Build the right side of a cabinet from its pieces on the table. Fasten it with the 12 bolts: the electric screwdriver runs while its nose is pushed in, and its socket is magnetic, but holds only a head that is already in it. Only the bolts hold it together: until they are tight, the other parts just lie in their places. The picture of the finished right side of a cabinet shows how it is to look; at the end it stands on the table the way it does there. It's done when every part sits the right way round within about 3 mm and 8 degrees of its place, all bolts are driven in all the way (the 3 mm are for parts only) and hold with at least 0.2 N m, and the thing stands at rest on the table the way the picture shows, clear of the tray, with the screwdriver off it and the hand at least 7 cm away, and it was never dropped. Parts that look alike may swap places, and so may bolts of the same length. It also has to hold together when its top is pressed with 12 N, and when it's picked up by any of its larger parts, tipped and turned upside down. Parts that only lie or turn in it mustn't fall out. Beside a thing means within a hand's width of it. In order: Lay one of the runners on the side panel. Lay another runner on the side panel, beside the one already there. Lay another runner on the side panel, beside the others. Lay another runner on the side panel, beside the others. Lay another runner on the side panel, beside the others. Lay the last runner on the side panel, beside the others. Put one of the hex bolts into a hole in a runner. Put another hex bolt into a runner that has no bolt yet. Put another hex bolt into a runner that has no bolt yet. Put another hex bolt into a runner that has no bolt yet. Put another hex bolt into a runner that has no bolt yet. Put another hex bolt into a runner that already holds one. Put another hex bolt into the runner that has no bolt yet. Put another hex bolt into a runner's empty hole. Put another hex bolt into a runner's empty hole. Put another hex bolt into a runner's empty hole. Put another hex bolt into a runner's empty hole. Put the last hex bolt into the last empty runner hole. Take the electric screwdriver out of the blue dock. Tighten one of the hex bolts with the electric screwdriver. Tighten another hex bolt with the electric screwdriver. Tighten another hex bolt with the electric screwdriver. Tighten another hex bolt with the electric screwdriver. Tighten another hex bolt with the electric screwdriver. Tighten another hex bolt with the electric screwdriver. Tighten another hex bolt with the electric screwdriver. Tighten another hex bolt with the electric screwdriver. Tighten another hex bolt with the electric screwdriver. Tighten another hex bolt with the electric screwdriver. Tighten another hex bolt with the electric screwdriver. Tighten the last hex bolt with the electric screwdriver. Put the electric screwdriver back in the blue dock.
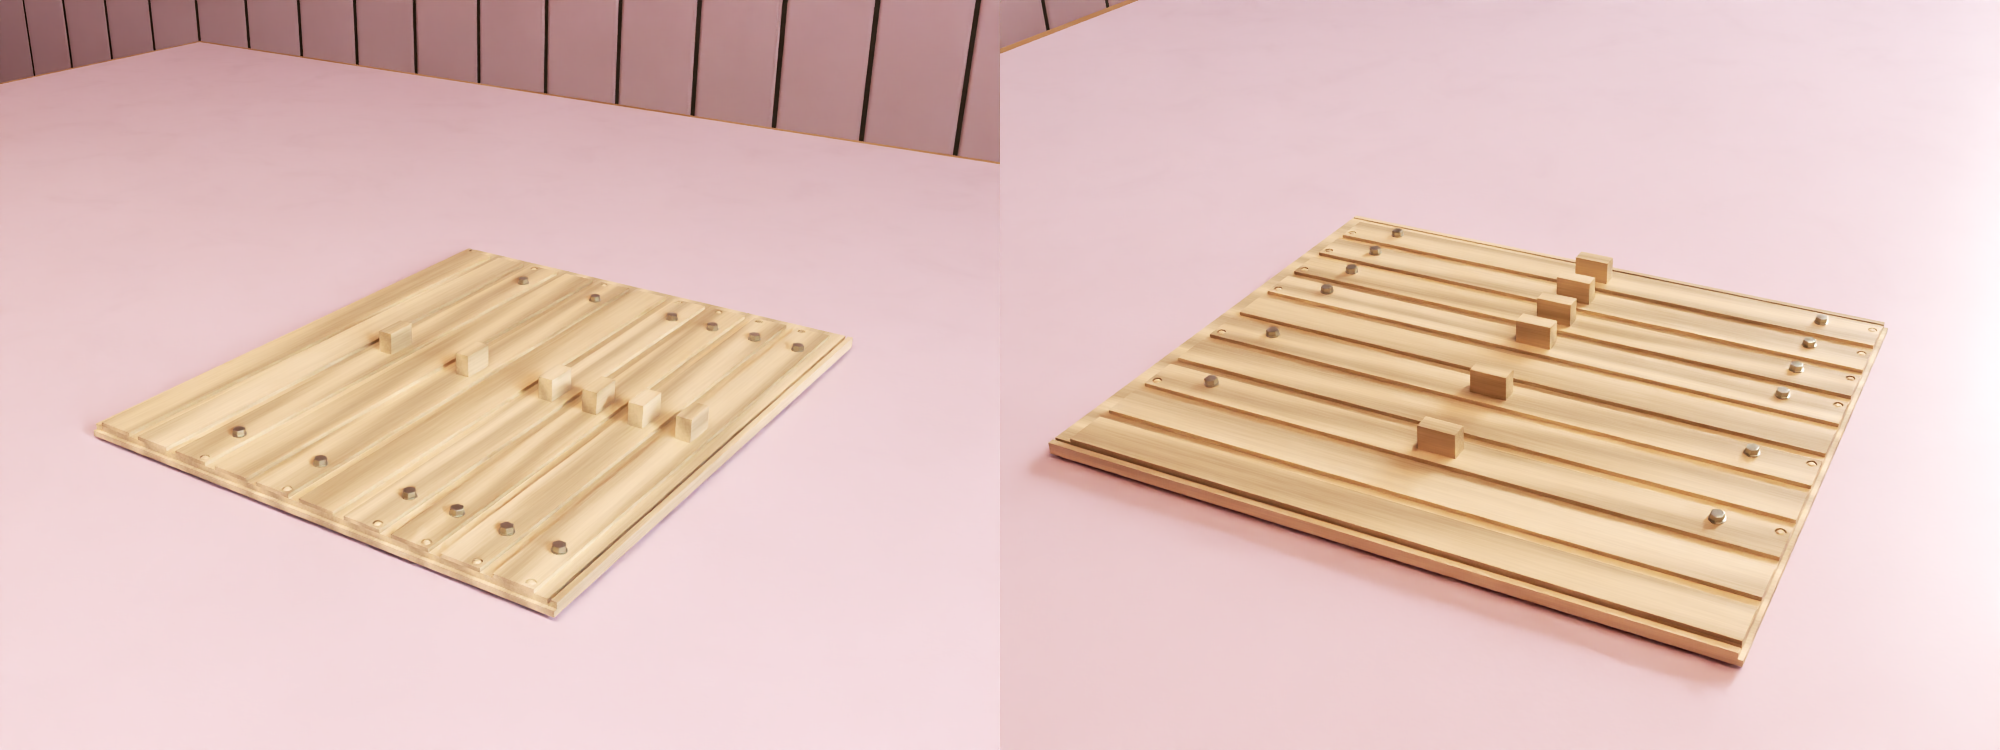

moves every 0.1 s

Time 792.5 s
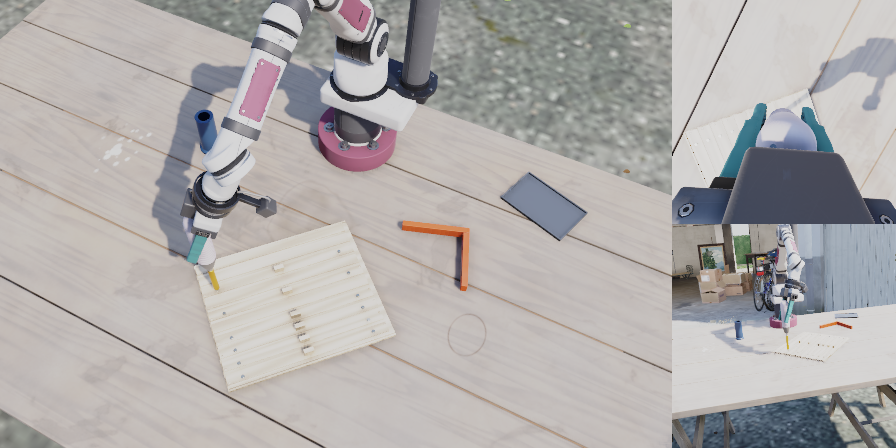C557 R443733392466594503509500600036

R500501499
R500501499
R501501500
R501502500
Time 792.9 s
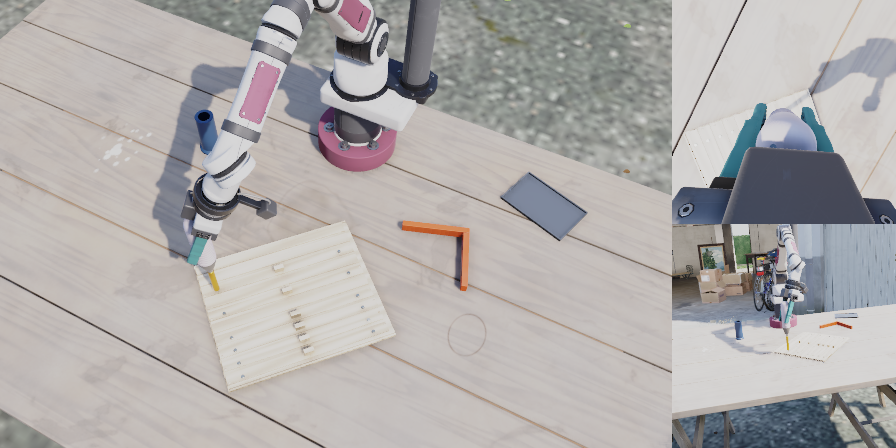C557 R443734392466594503509500600036

R501503500
R500503500
R500504501
R500505501
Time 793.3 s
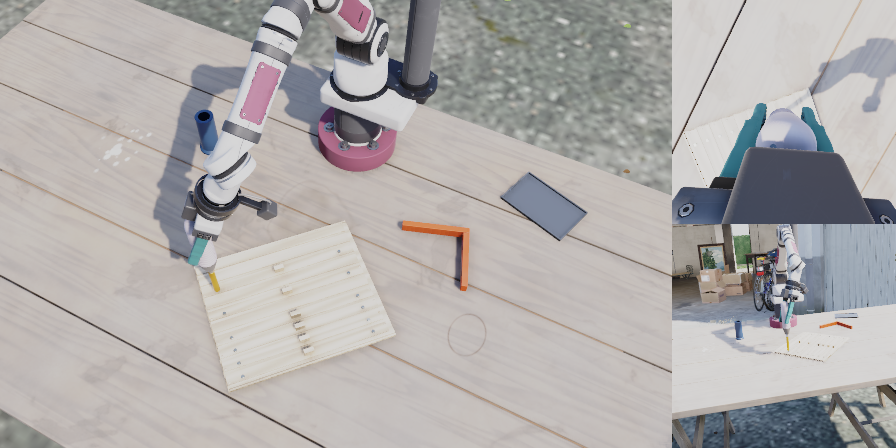C557 R443734392466594503509501600036

R500504501
R499504501
hold
R500503501
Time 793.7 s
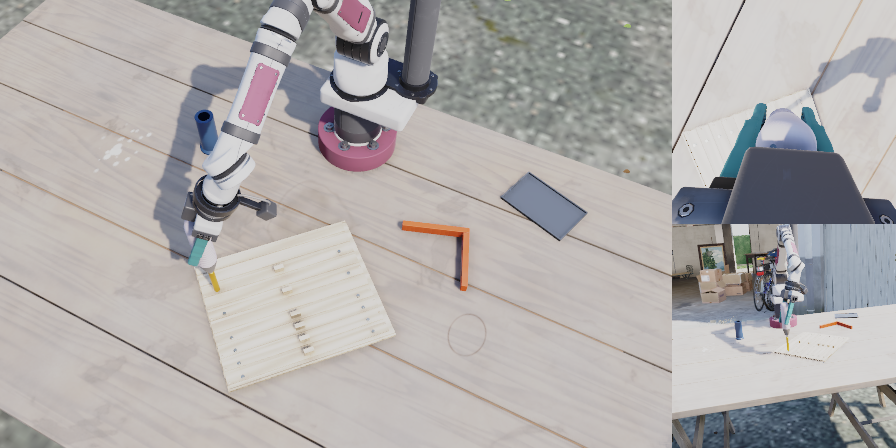C557 R443735392466594502509501600036

R500503500
R500503500
hold
R500503501
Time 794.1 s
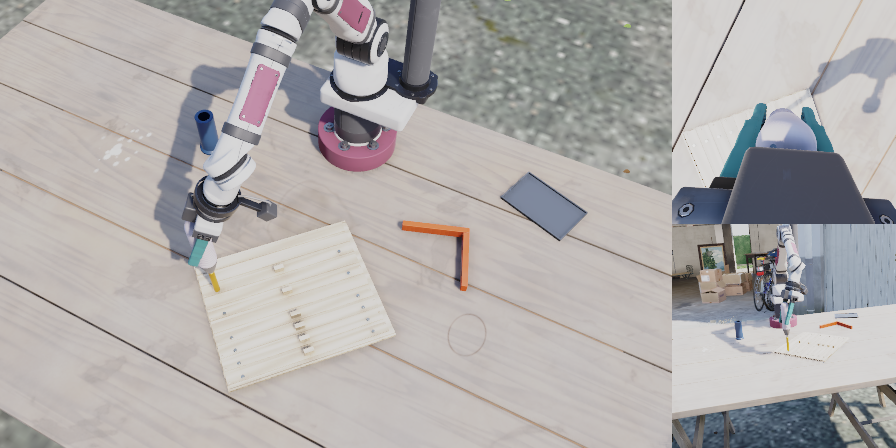C557 R443735392466594503509501600036

hold
R500504501
hold
hold
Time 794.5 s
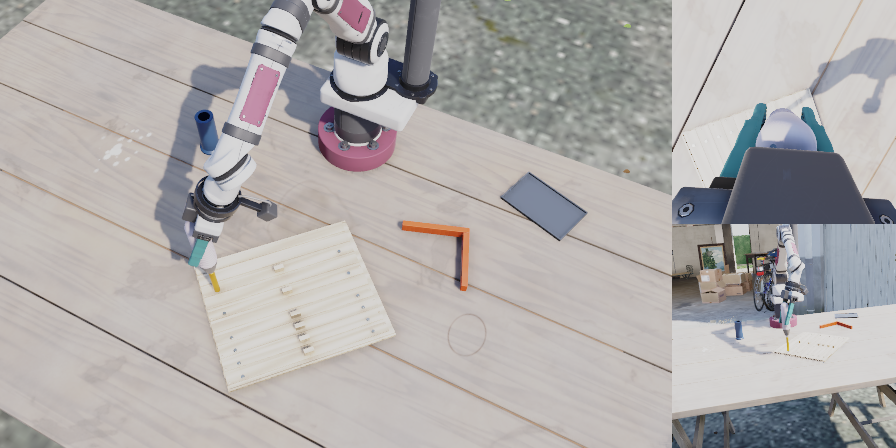C557 R443736392466594502509501600036

hold
R500503500
hold
hold
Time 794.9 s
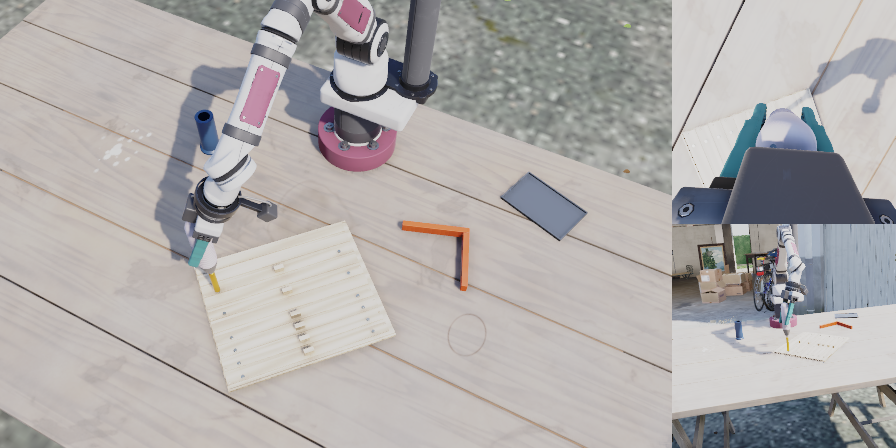C557 R443736392466594503509500600036

R500504501
hold
hold
R499503500
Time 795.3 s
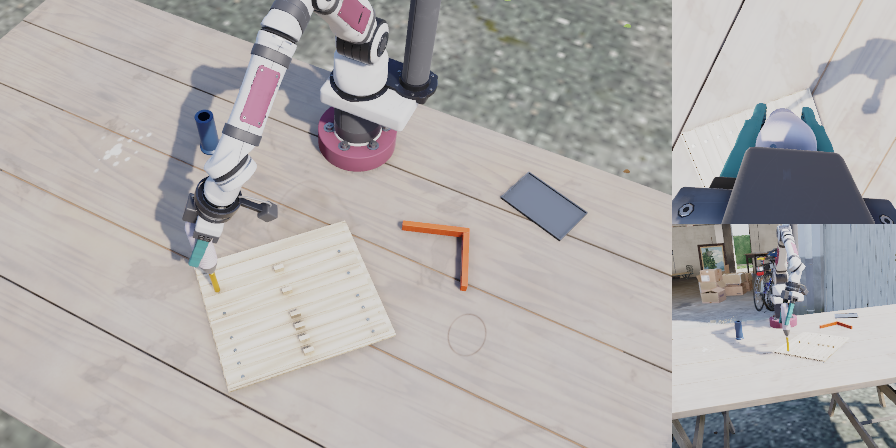C557 R443736392466594503509501600036

R499504500
hold
R500504501
hold
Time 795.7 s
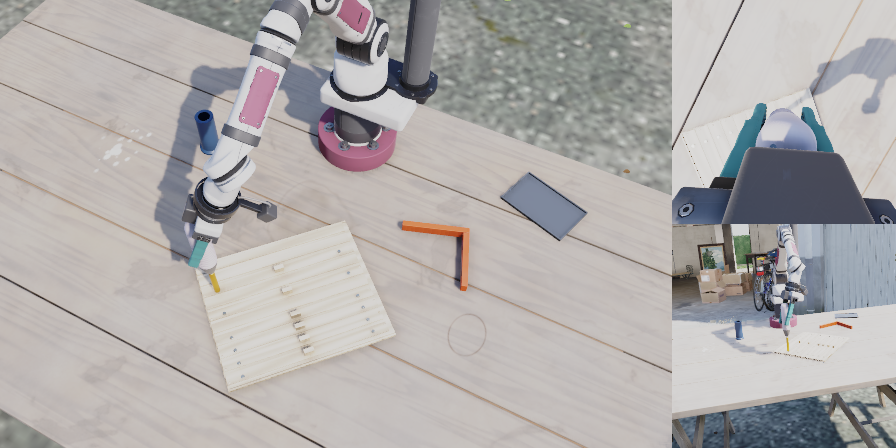C557 R443736392466594503509501600036

R500504500
hold
hold
hold
